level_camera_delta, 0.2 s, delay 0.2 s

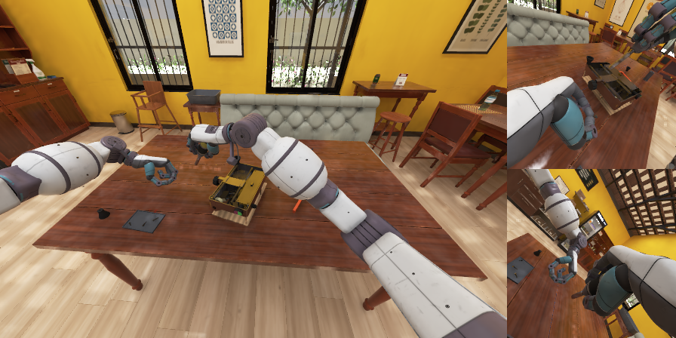R -201 345 552, -38 82 43, -86 -49 17, 22, tips 21 31 152, 33 75 154, 9 73 154. L -368 507 540, 49 70 -52, -63 -14 -77, 0, tips 24 -49 133, 28 -65 136, 9 -56 79. Base. Head 0 38. Camera 661, 0 62 79, 100 0 0

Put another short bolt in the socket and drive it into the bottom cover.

R469496474506474511485t503521495i497486495m500496499 L520475515491474492500t501494497i500503499m500500499 B500500500 E499501
